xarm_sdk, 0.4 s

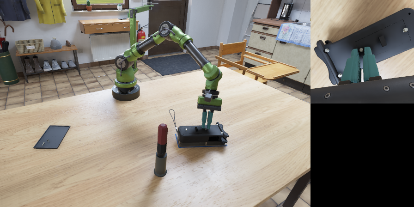R 491 -272 76, 4 -35 -94, -99 -10 -1, 11. Camera 453 -982 584, -22 83 -52, 96 28 3
arm.set_servo_cartesian([490.7, -271.6, 75.8, -179.6, -20.5, -84.4])
arm.set_gripper_position(100)

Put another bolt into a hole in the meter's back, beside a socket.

arm.set_servo_cartesian([489.6, -270.9, 88.2, -179.5, -20.5, -84.4])
